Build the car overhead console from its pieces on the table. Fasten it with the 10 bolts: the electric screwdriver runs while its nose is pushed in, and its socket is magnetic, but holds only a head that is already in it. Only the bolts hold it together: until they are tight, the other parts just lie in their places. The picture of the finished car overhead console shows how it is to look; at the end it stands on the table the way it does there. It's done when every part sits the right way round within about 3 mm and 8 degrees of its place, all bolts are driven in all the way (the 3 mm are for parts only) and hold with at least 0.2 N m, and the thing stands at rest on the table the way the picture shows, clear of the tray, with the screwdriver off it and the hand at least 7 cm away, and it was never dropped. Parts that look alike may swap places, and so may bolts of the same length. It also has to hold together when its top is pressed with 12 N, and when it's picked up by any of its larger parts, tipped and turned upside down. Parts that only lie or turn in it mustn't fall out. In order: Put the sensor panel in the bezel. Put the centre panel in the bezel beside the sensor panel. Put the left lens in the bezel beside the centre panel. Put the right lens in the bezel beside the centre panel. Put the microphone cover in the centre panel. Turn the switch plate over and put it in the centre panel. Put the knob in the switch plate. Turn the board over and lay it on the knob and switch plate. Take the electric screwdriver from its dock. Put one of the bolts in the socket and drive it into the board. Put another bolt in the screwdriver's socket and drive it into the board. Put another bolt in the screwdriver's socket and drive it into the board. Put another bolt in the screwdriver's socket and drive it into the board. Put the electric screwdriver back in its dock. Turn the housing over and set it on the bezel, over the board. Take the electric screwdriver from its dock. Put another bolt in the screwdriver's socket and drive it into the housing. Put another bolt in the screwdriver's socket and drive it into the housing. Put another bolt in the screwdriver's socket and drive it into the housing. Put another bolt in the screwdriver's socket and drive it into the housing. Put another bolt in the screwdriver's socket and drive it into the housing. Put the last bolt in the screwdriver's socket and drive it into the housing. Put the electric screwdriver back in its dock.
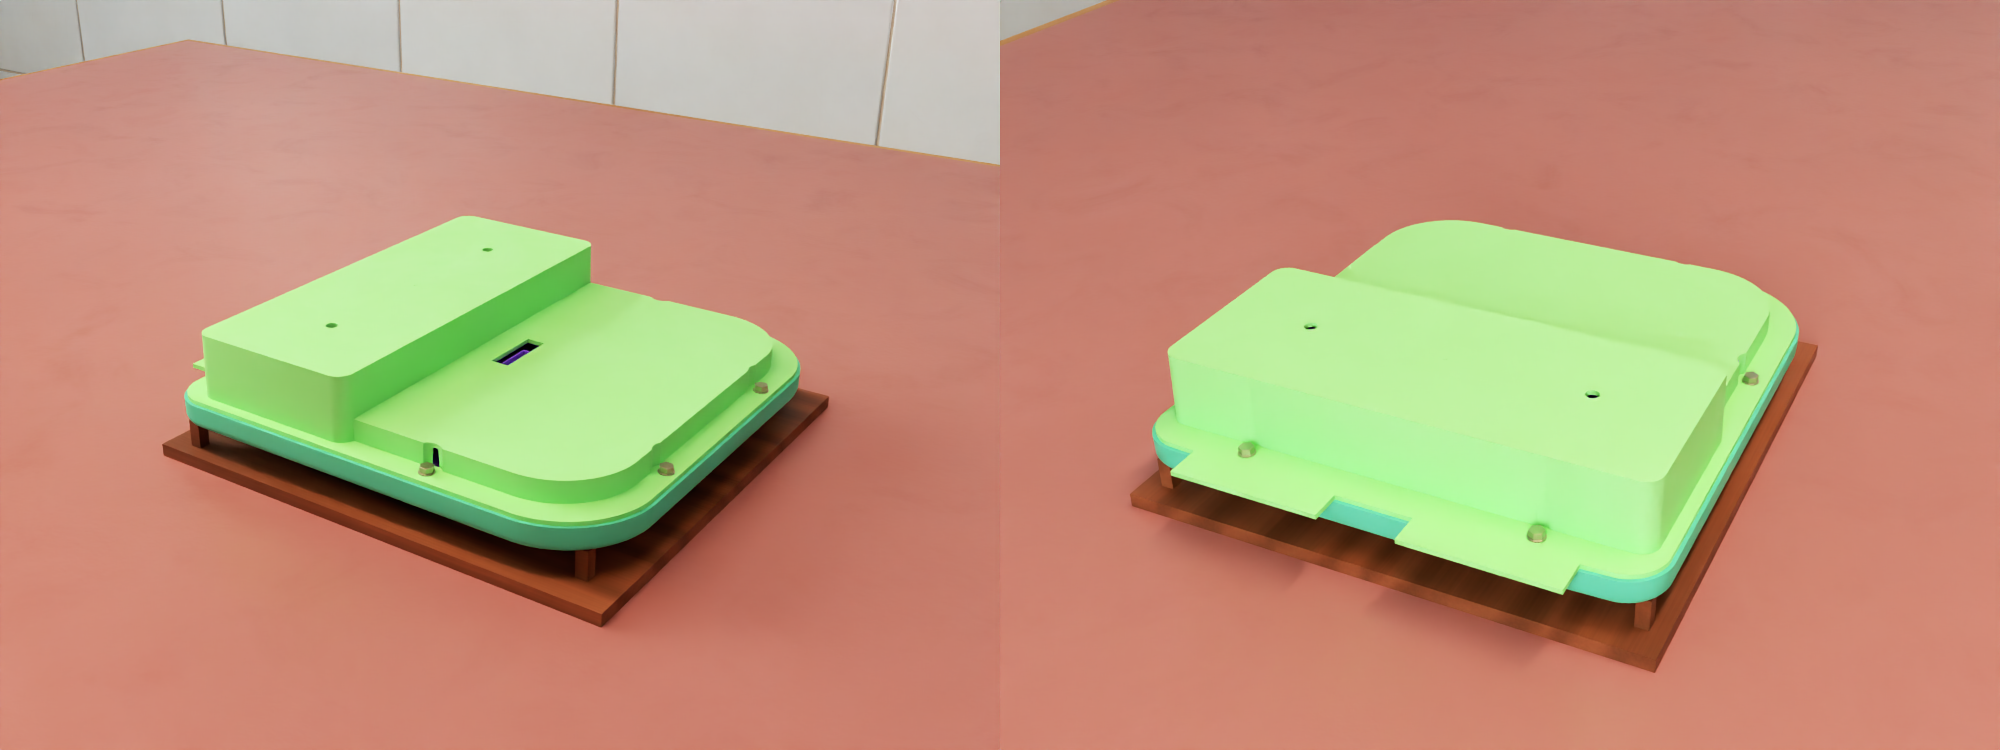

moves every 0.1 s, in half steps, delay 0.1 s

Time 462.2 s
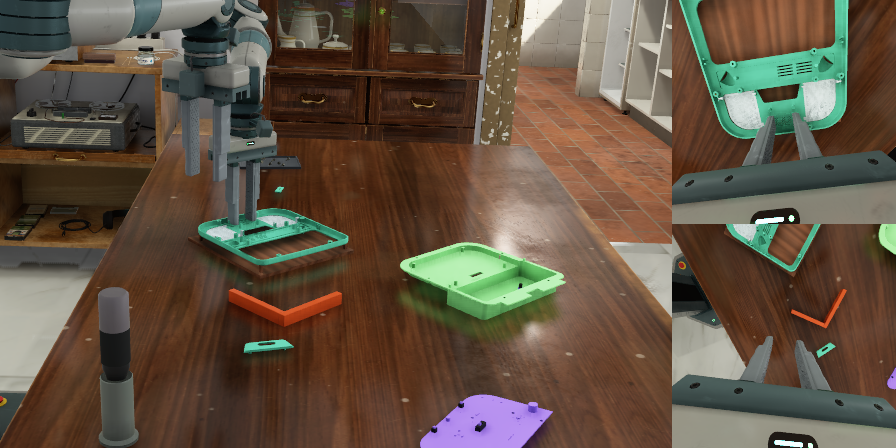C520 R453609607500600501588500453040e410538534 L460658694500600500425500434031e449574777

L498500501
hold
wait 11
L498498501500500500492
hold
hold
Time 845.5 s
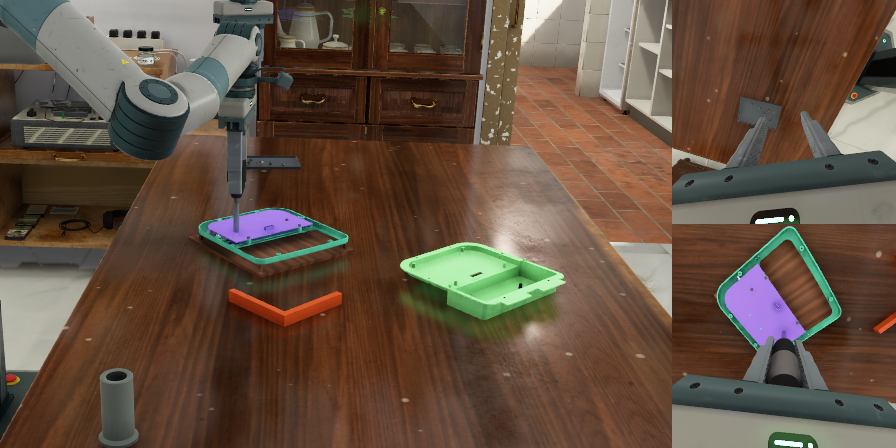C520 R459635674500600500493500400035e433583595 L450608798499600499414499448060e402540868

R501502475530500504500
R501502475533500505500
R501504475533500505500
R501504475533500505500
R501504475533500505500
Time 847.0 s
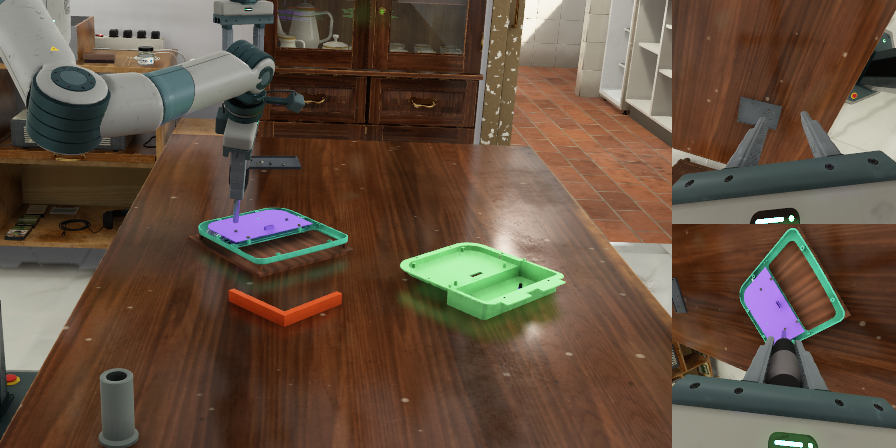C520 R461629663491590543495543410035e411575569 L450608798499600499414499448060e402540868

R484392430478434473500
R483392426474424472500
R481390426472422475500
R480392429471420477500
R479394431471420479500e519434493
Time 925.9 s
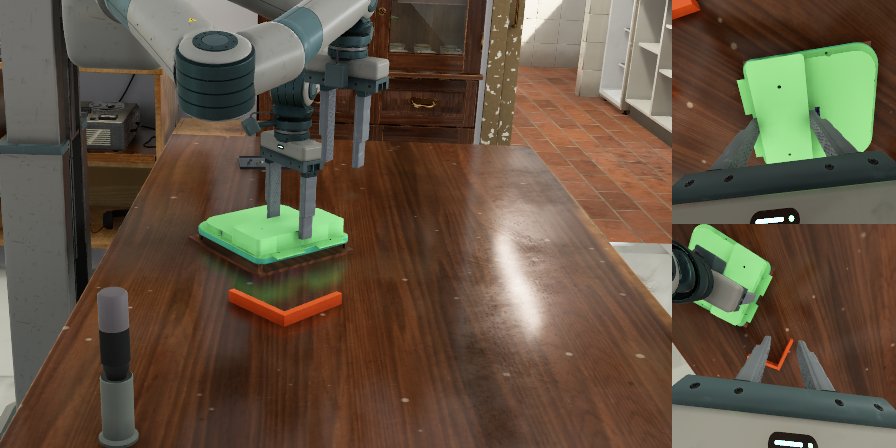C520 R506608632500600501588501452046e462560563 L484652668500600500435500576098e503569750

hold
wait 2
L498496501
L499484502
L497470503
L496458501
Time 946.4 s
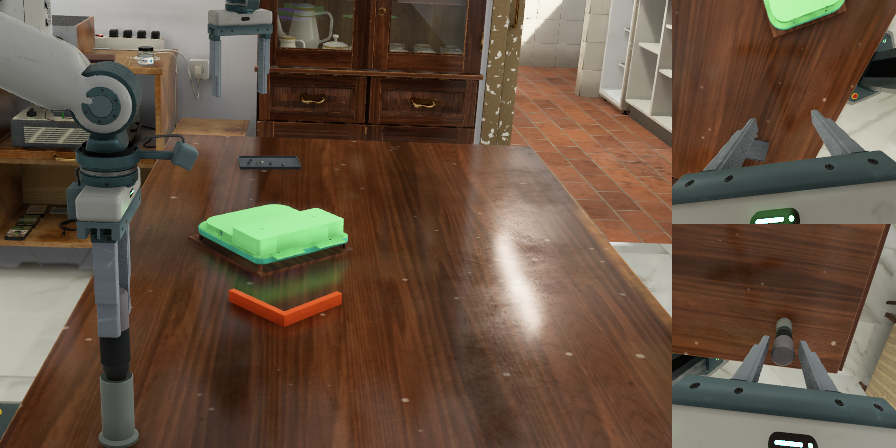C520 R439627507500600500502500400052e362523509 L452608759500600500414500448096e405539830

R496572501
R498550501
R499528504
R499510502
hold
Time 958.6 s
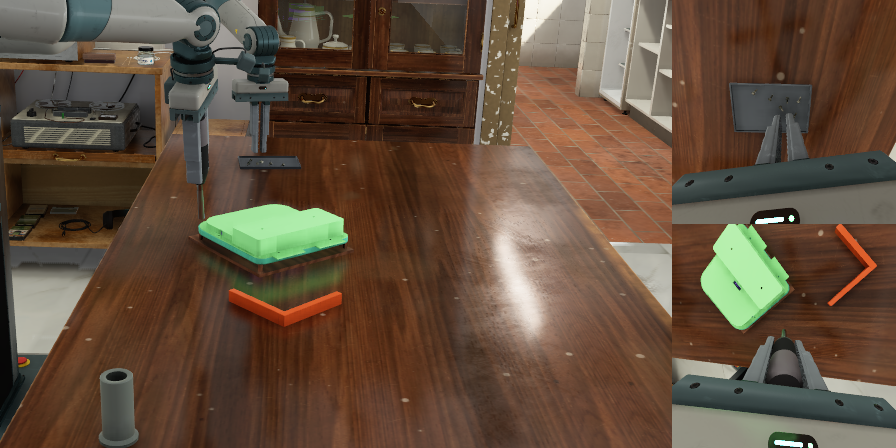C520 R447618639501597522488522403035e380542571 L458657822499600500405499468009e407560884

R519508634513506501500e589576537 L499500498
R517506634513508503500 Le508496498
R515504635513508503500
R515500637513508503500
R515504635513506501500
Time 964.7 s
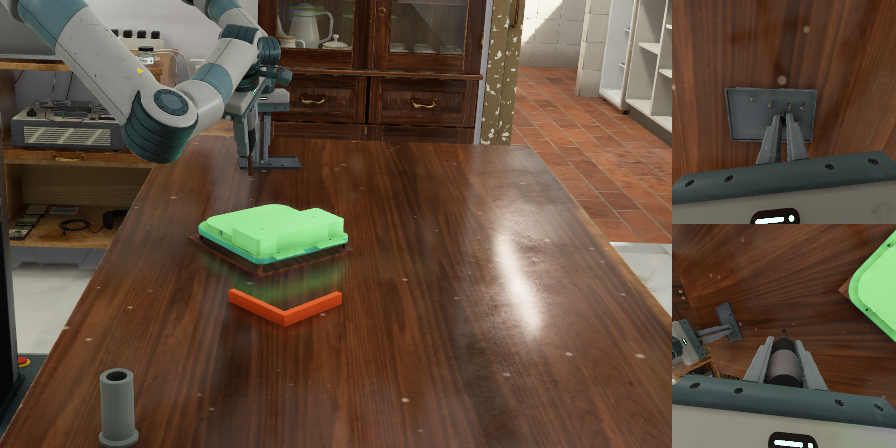C520 R458631738501586550469548418035e432593625 L459663821499600499405499468009e409563882

L498498501500500500495
hold
L498498499500500500497
hold
hold
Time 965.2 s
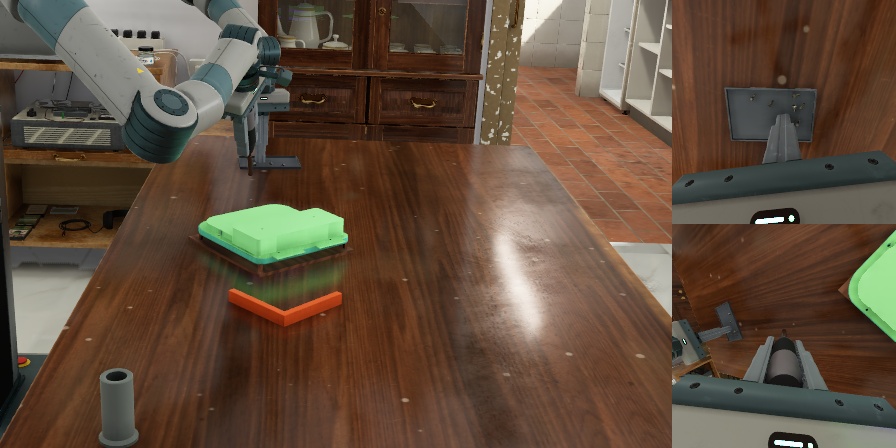C520 R458631738501586550469548418035e432593625 L459663821499600499405499468000e409563882

hold
L498496499
L498480499
L495464491498502499500
L499458459485506498500
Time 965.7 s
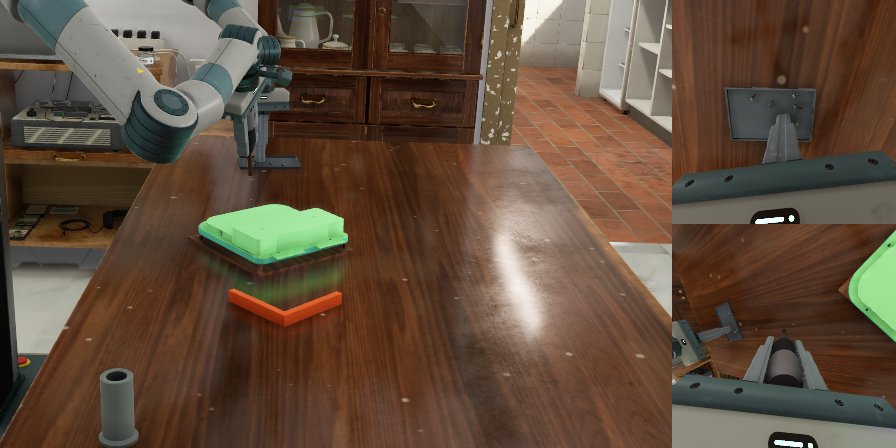C520 R458631738501586550469548418035e432593625 L459662821499600499405499468000e409562882

L502464418473512499500
L507478384460518499500
L505488363454522498500
L504494358451522497500e522530475
L503494356451522497500
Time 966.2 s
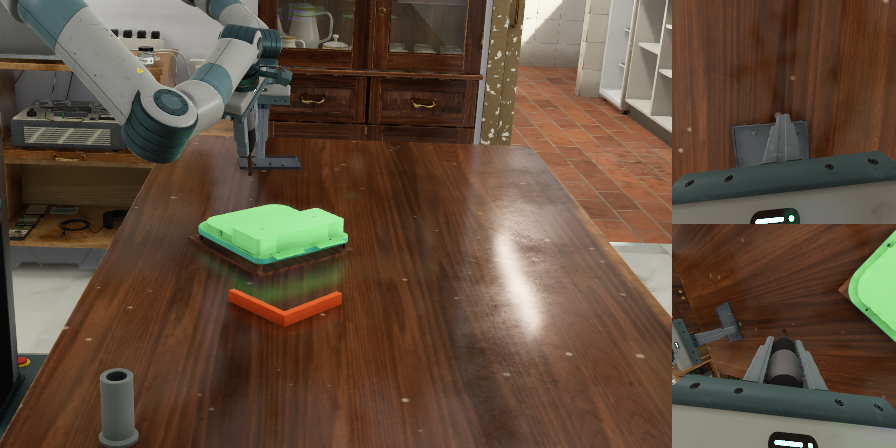C520 R458631738501586550469548418035e432593625 L460657802499597477402494479000e410563881

L503492356451520495500
L502490358450520493500
L501488361450520491500
L499486363450518491500
L498486368452518491500
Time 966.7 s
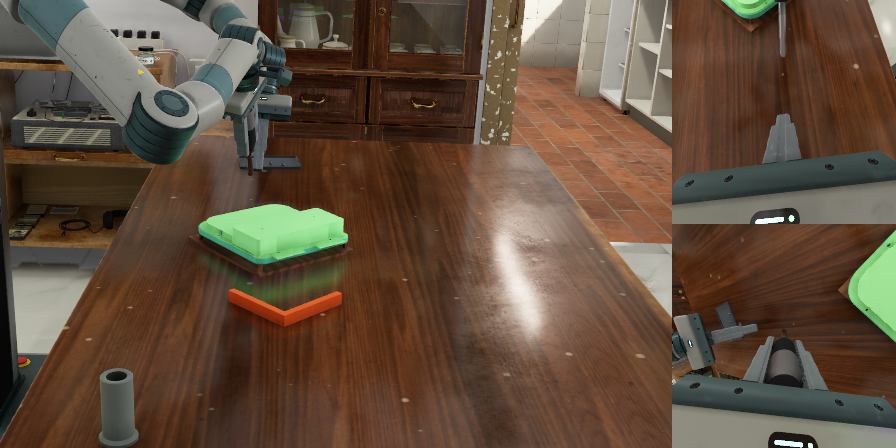C520 R458631738501586550469548418035e432594625 L461655773497584446400494496000e414572875

L497490376456516491500e510560454
L496498404469510492500
L495508431480506495500
L497510461
L498506480
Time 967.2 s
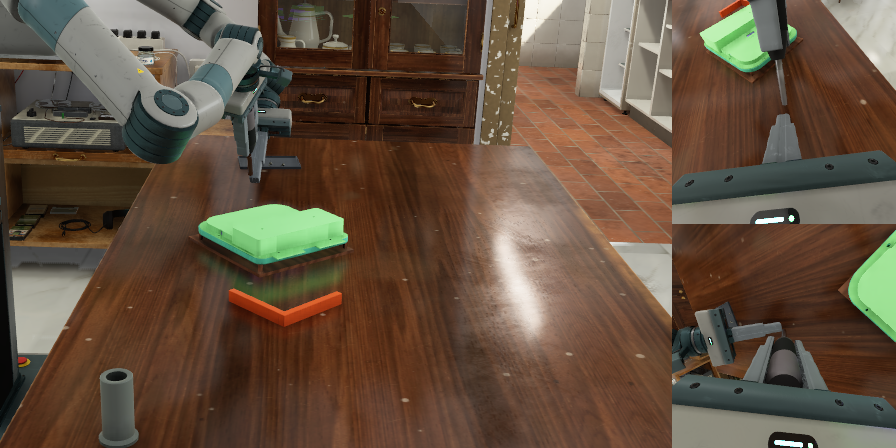C520 R458631738501586550469548418035e432593625 L461655752495569428400499506000e416582867

L500504492
L498502494
hold
hold
hold
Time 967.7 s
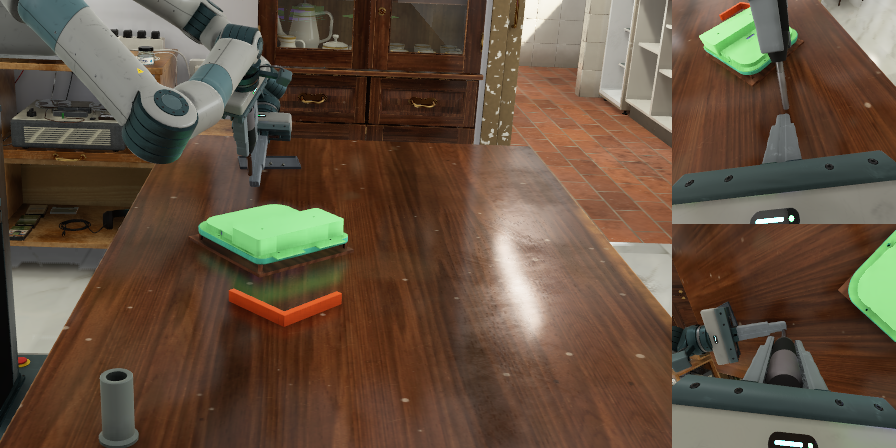C520 R458631738501586550469548418035e432593625 L461656750495568427400500506000e416584865

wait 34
L498494509
L499486525502500499500
L496482553510504497514
L490484584523508492508
L485492608534512488496
L485496625542514486500
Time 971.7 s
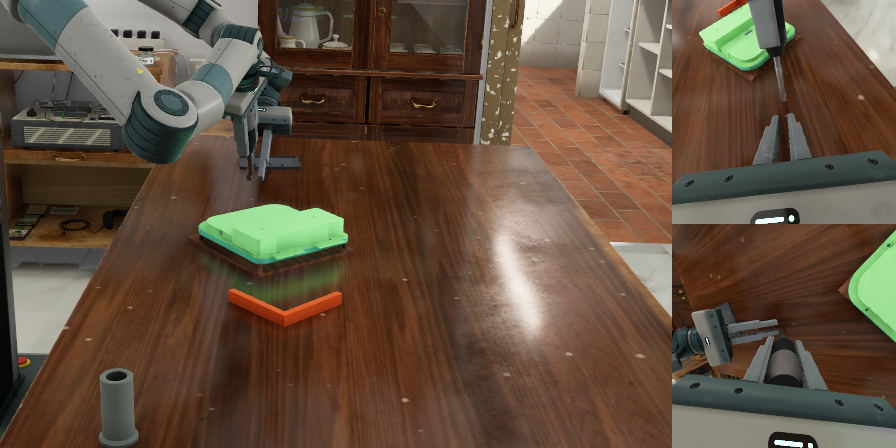C520 R458631738501586550469548418035e432593625 L461654757495571430400501508006e415581869

L485500631546514487500e491434542
L483502631547516489500
L481502632547516489500
L481502634547516491500
L484500635547518491500
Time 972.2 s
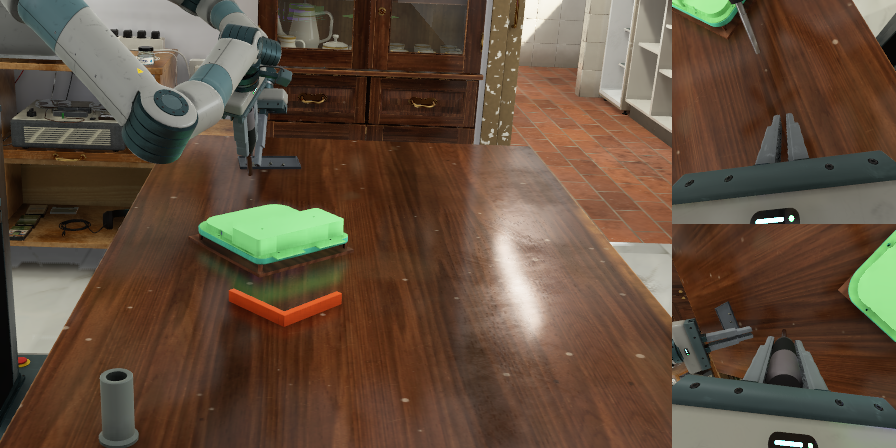C520 R458631738501586550469548418035e432593625 L457654783497590456402506519010e411568879

L486500635548518493500e489458522
L488500634548518493500
L489498632546518493500
L489502611538514496500
L490510575526510497500
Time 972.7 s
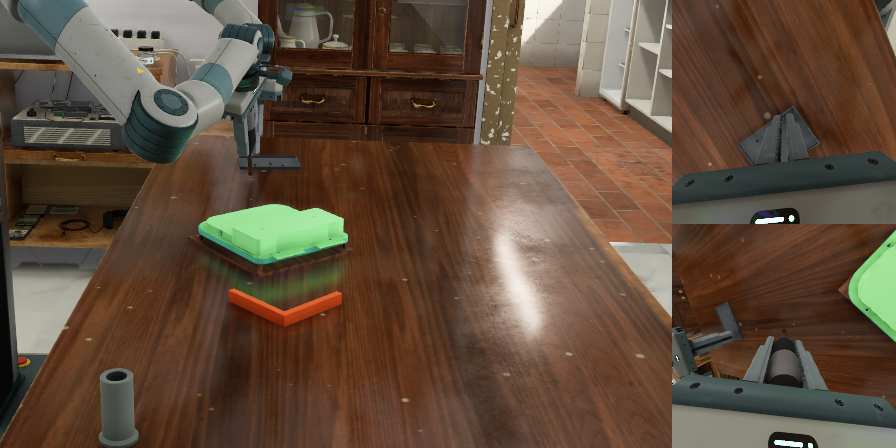C520 R458631738501586550469548418035e432593625 L454654811499599487406503533010e407559884

L494516539
L496514516508502500500
L497508505
hold
hold
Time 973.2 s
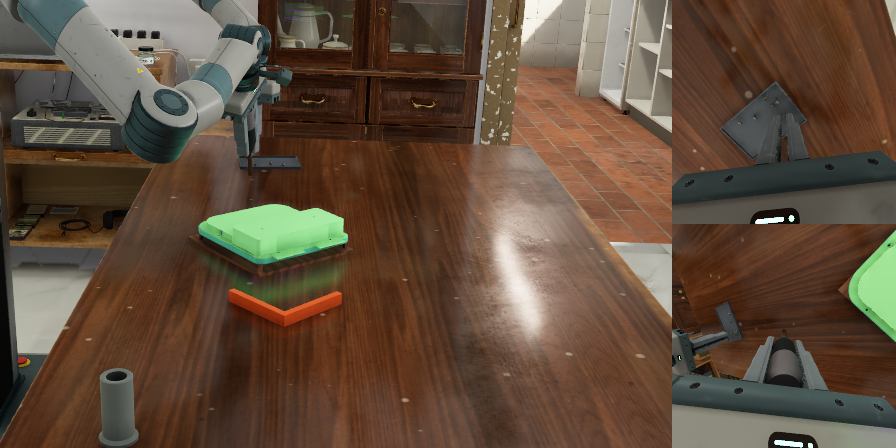C520 R458631738501586550469548418035e432593625 L453657822499600499407500537010e406559885

L498500501
hold
L498498501
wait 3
L498498499
hold
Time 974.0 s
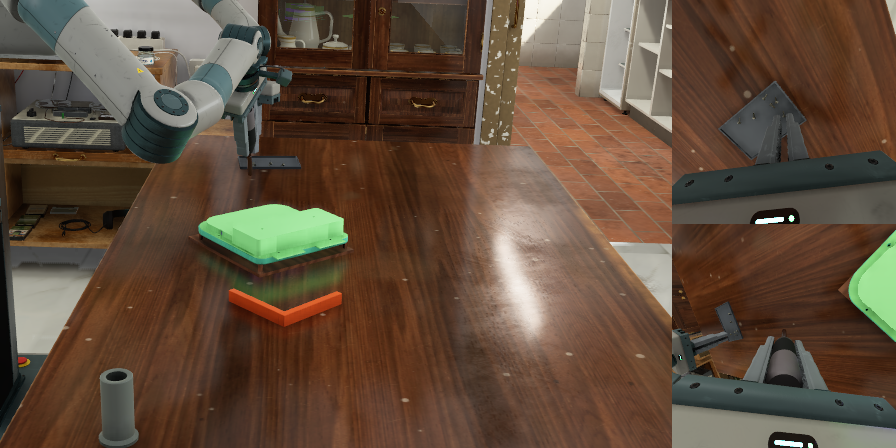C520 R458631738501586550469548418035e432593625 L453657822499600500407500537010e405559886

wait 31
L497506497
L496516495
L496522495
L497520497
L499514498
L499510498
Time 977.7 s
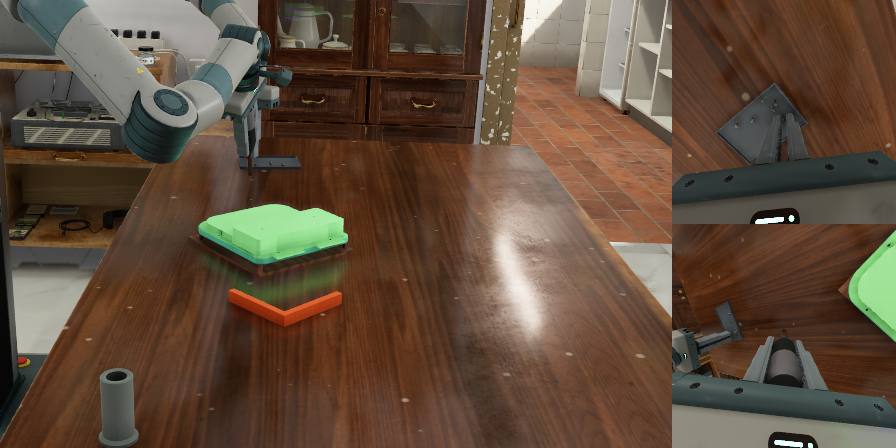C520 R458631738501586550469548418035e432593625 L453660821499600500407500537010e406561885

L499508498
hold
L498502499
L498500499500500500497
hold
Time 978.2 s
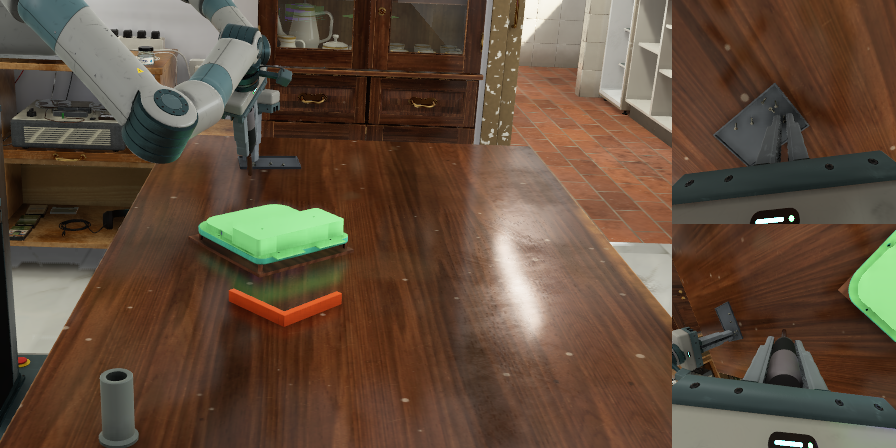C520 R458631738501586550469548418035e432593625 L453662821499600500407500537010e406562884

hold
hold
L498498501499500498497
hold
hold
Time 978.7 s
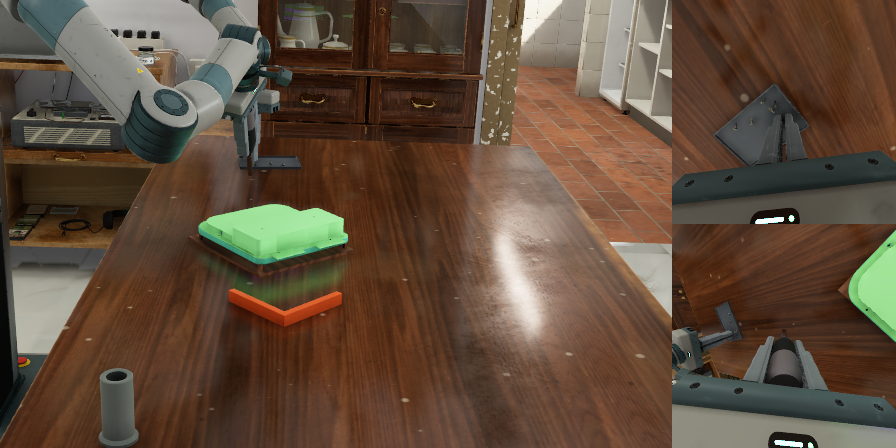C520 R458631738501586550469548418035e432593625 L453663821500600500407500537006e406562884

hold
hold
L501490502
L504480507
L508480512
L509490516
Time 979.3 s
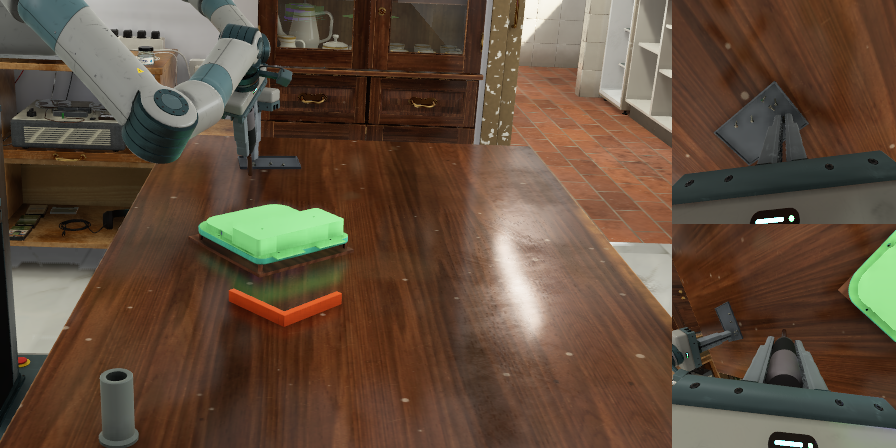C520 R458631738501586550469548418035e432593625 L453661822500600499407500537006e405561885

L506504515
L505512509500500500504e509500495
L502512501
hold
hold
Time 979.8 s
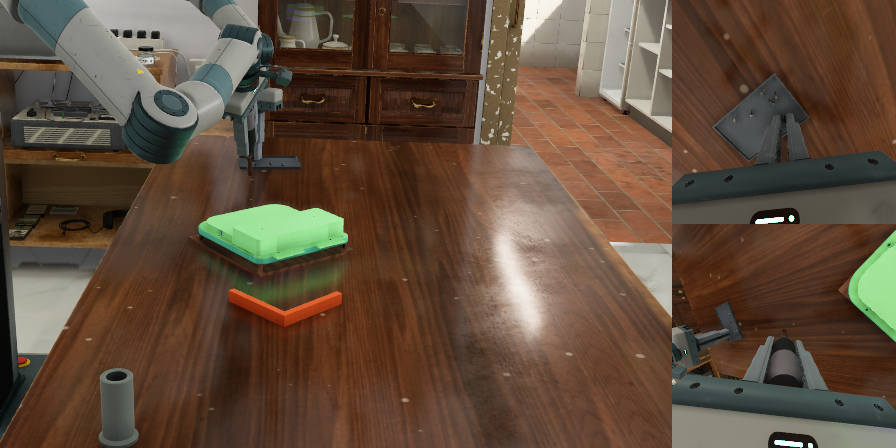C520 R458631738501586550469548418035e432594625 L455662824500600499407500537010e405560885

L498498499
L498488499500494500500
L496476499500486500500
L497474497500462500500
L497482497502436499500
L496490495501412502500
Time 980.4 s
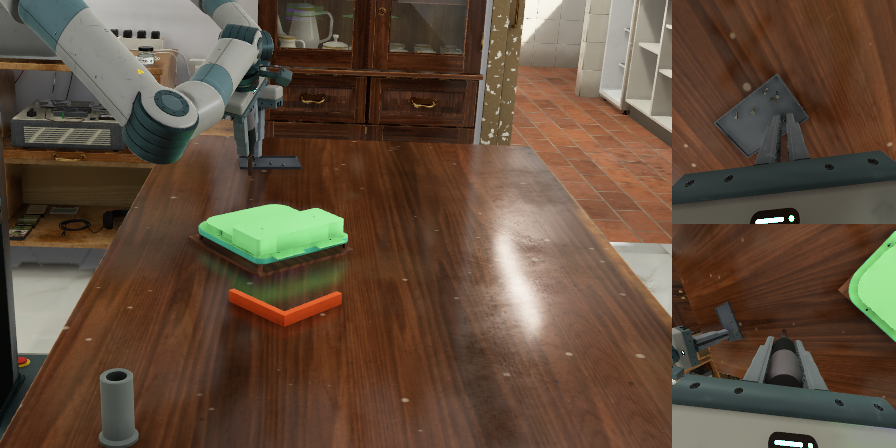C520 R458631738501586550469548418035e432594625 L455660824500600499404500530010e405559886

L496494495500396500500
L497494497500386500500
L495494497500382500500e495512497
L495494497500380500500
L495494495500380500500
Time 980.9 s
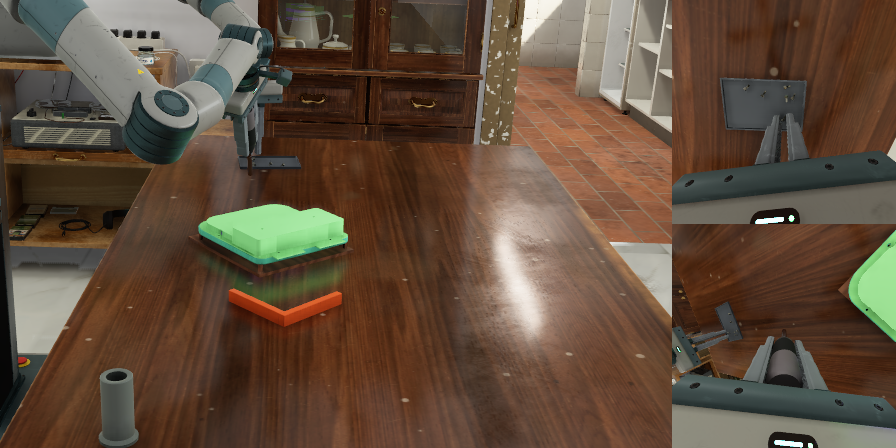C520 R458631738501586550469548418035e432594625 L455659824500600499409499459010e404562886

L496496495502380499500
L496496495502380499500
L496496493500382500500e499516496
L496494493500382500500
L496494495500382500500
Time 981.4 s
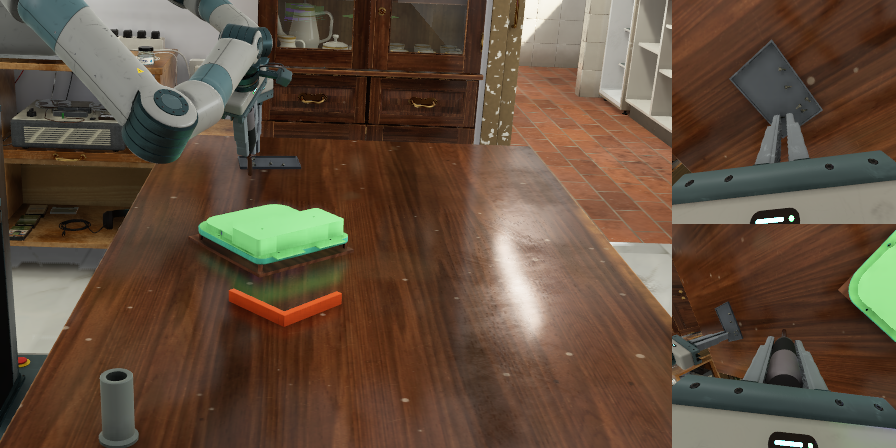C520 R458631738501586550469548418035e432593625 L454658823500600499472499404010e402565885

L496494495500380500500
L495496495500380500500
L497496497500380500500
L497496497502386499500e496514495
L496496495502394499500
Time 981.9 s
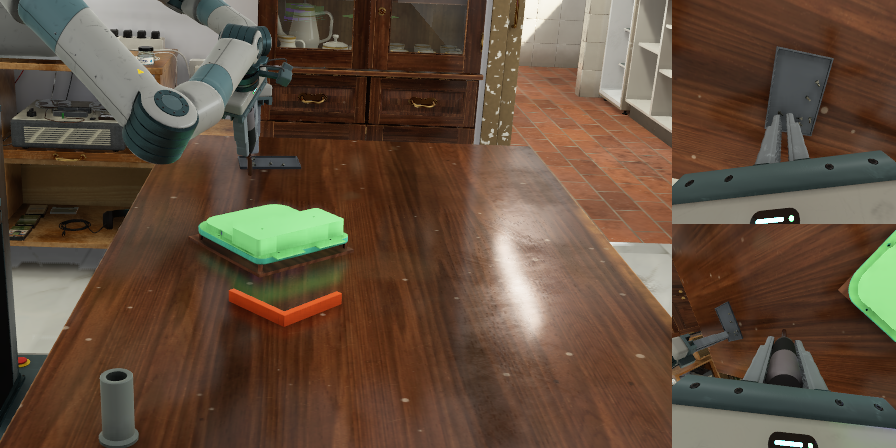C520 R458631738501586550469548418035e432594625 L453657822500600499554499416010e400569885

L496496495500414500500
L496496495500434500500
L496496495500460500500
L499496496500480500500
hold
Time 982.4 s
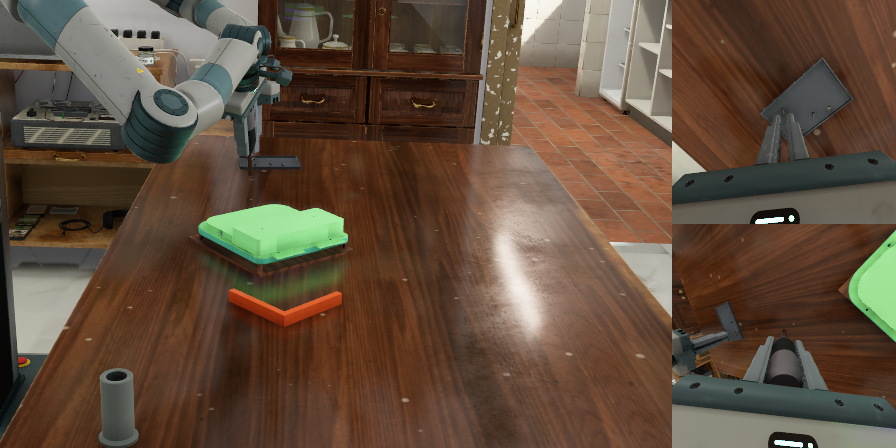C520 R458631738501586550469548418035e432593625 L453657821500600499592500461010e399571885

L498498499500498500500
hold
hold
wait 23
L499508498
L500520500
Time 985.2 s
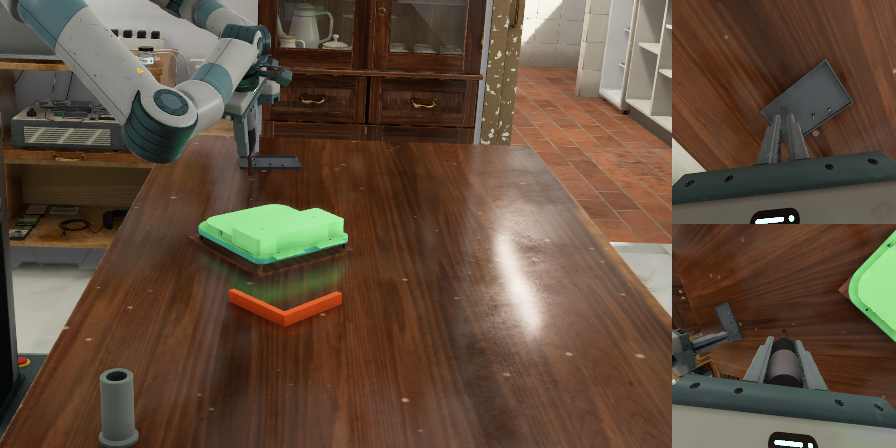C520 R458631738501586550469548418035e432593625 L453657821500600499593500464010e399571885

L500528500
L498526501
L498520499
L498512499
L498506499
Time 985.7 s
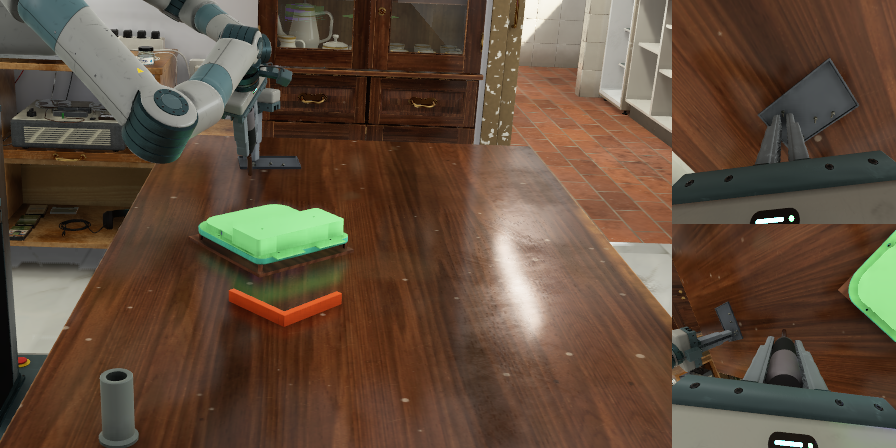C520 R458631738501586550469548418035e432593625 L453662821500600499593500464010e399574884

L498504499
L498504499
hold
L498502501
L498504501500500500503
hold
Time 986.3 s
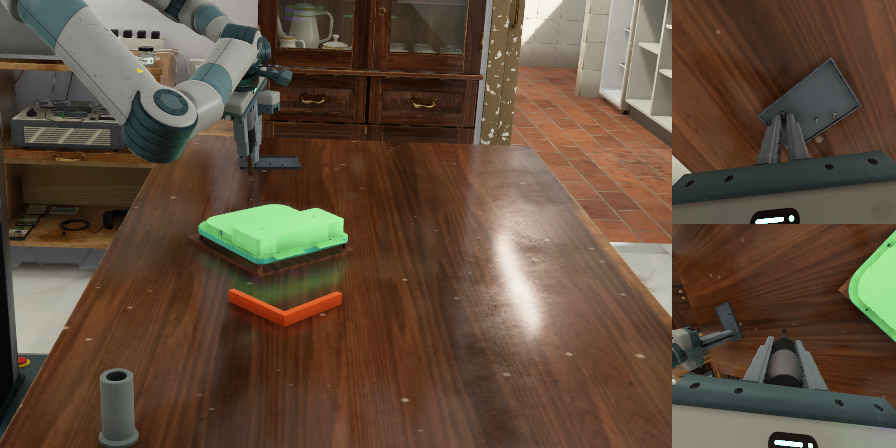C520 R458631738501586550469548418035e432593625 L453663821500600499593500464010e399574883

L498504501500500500495
hold
hold
hold
L498504499500500500497
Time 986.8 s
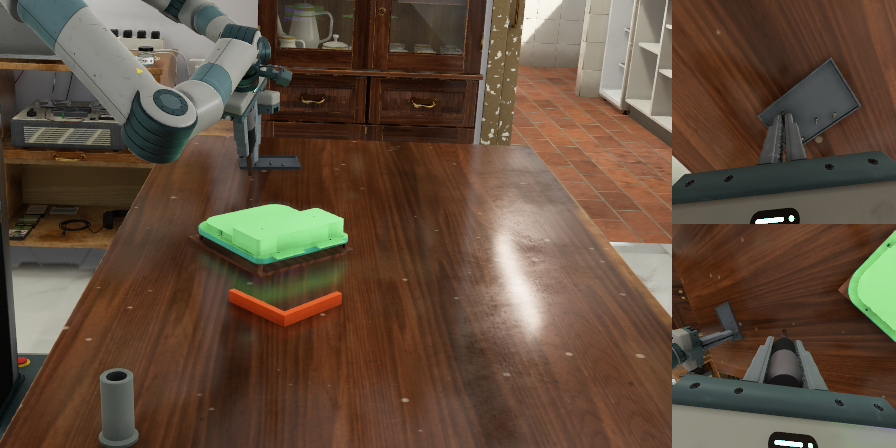C520 R458631738501586550469548418035e432593625 L453663821500600499593500464006e399574883

hold
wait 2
L498502499500500500497
L499488498498502501500
L501468496498504501500
L502460477491526498500
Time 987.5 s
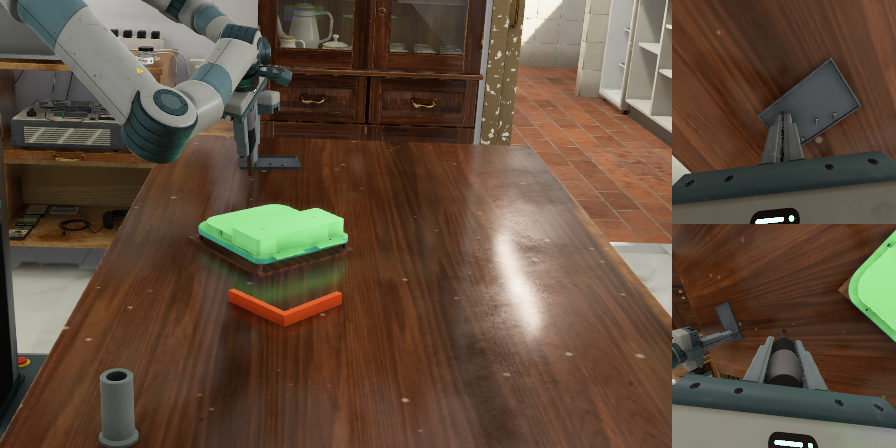C520 R458631738501586550469548418035e432593625 L453663821500600500593500463002e399574883

L504462453486552494500e511482503
L505478428476580490500
L509488412472598487500
L512492403469606484500
L514496401468610482500
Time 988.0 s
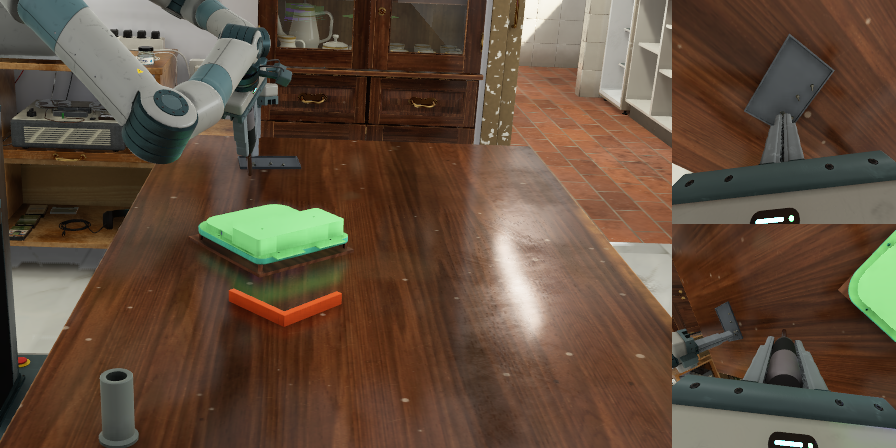C520 R458631738501586550469548418035e432593625 L455657812502599488572490432002e401572884

L510496402468610476500e526508480
L507494405469608469500
L505492405467606464500
L504490403466604460500
L506492403467602455500
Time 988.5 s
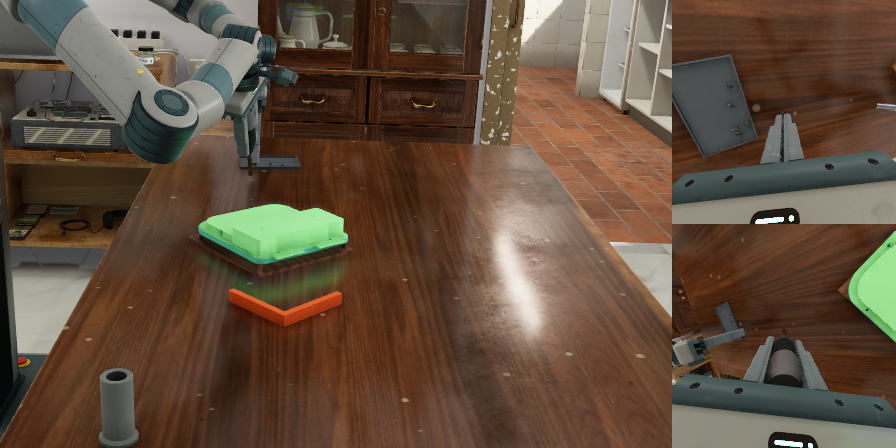C520 R458631738501586550469548418035e432593625 L457657792501594465501465406002e405574880

L507490405468600451500
L509490406468598445500
L510490408467596441500
L512490407466592437500e519530470
L512490409465588433500
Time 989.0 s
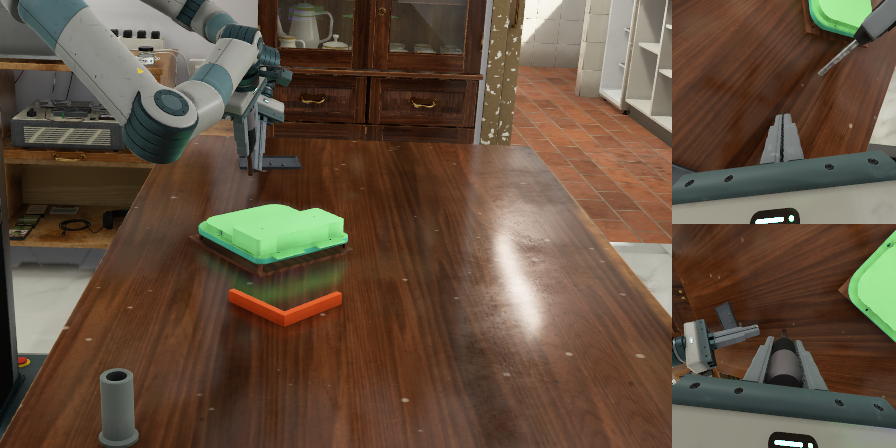C520 R458631738501586550469548418035e432593625 L459655772499583444428461442002e409579875

L509488414467582434500
L508490423469574440500
L503498435477554455500
L500508448486534471500
L496512464494516485500
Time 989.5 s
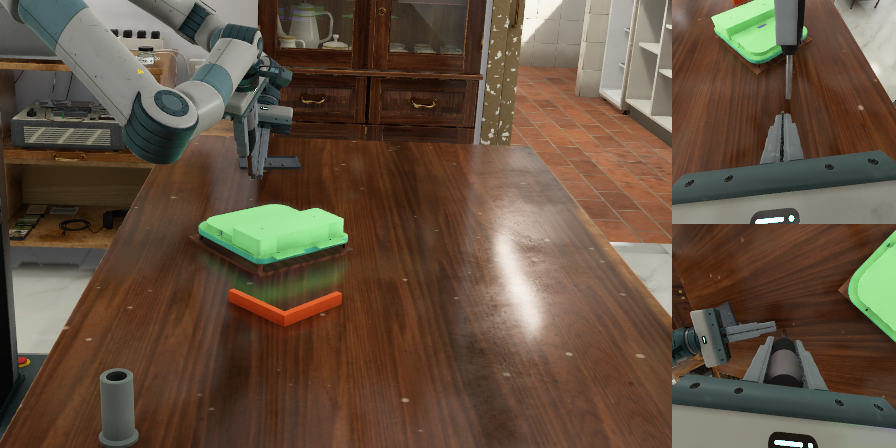C520 R458631738501586550469548418035e432593625 L462654755496569428400493499002e412586868

L497510476
L497506488
L496502495499502498500
L495500497
L495498497
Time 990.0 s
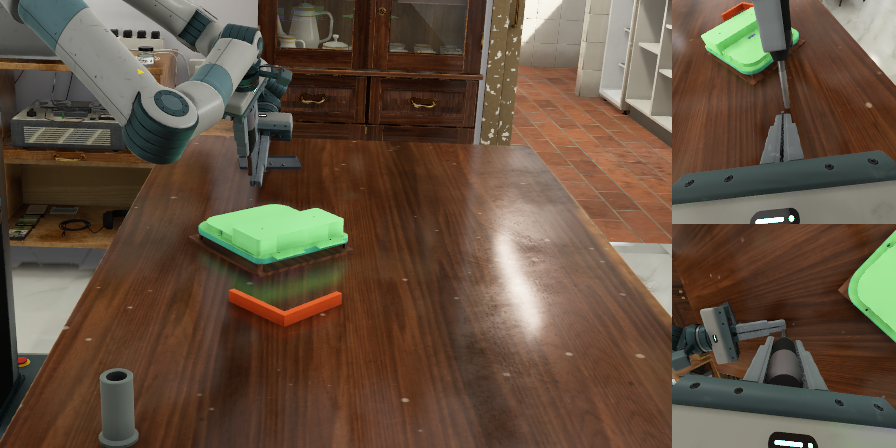C520 R458631738501586550469548418035e432593625 L462656750495568427400500506002e413589865

hold
hold
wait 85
L496498499
L494494500
L490492501
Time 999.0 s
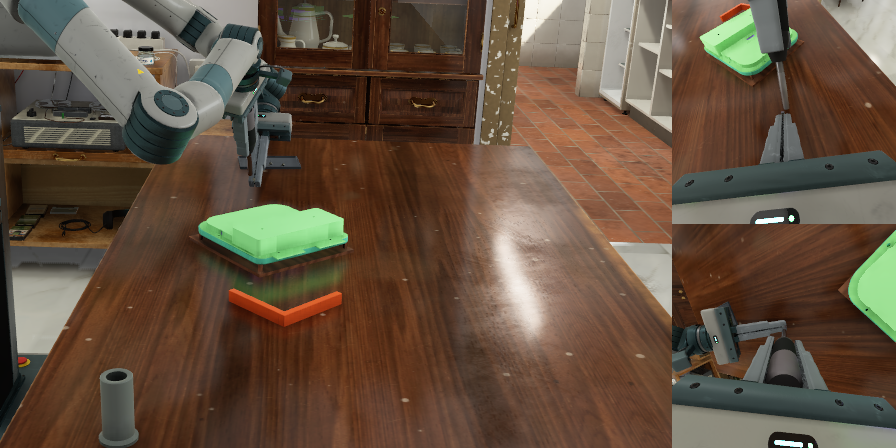C520 R458631738501586550469548418035e432593625 L461656750495567426400500506002e413590865

L488490501
L490488501
L491488498
L495488497
L495490497
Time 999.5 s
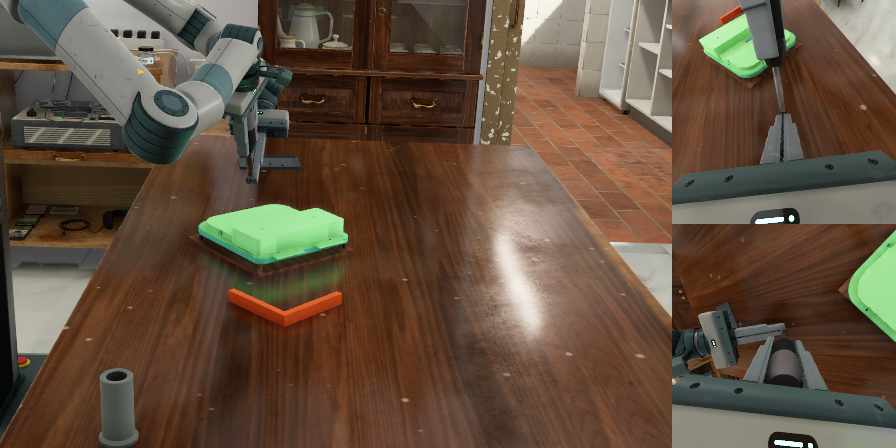C520 R458631738501586550469548418035e432593625 L459654750495567426400500506002e412589866

L496492499
L498494499
L501498496
L501498498
L501498502
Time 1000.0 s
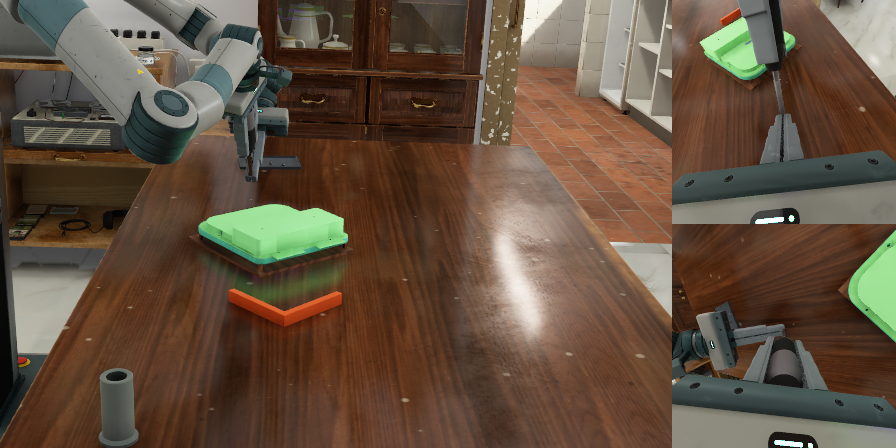C520 R458631738502586550469548418035e432594625 L459653749495567426400500506002e413588866

L499498502
L494498502
L495500497
L497500497
L499496498
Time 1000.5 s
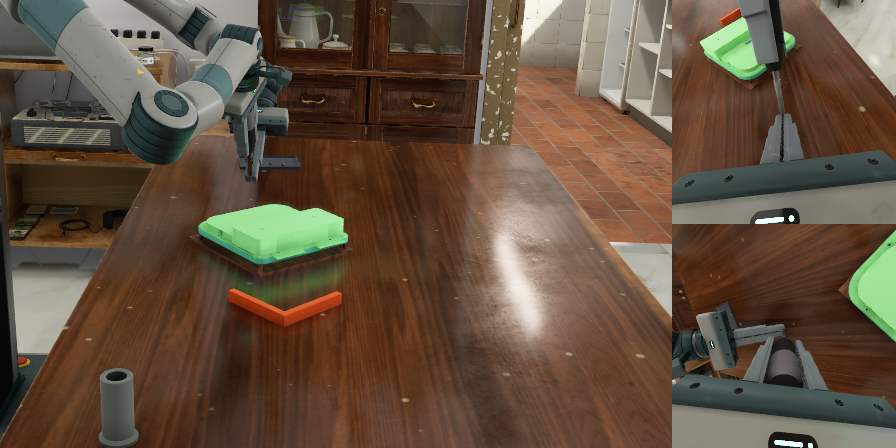C520 R458631738501586550469548418035e432594625 L459653750495567426400500506002e412588866

R498496499501498498500 L501494502
R498494499499484490500 L498494501
R497496497498466480500
R497496497496450472500 L497496497
R498498499498444469500
